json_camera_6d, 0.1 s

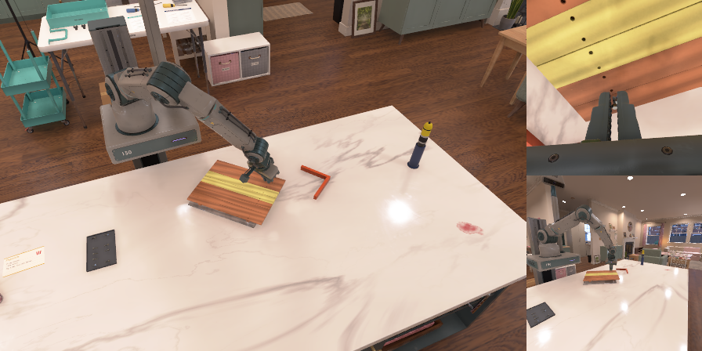R 16 14 1375, 17 45 88, -78 -49 40, 6. Base. Camera 1047, -1 -71 -70
{"arm": {"position": [0.016, 0.014, 1.375], "rotation": [-0.604, 0.753, -0.263, -0.778, -0.485, 0.399], "gripper": 0.006}, "base": [0.000, 0.000, 0.000]}

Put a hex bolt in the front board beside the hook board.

{"arm": {"position": [0.016, 0.016, 1.376], "rotation": [-0.604, 0.753, -0.263, -0.778, -0.485, 0.399], "gripper": 0.000}, "base": [0.000, 0.000, 0.000]}
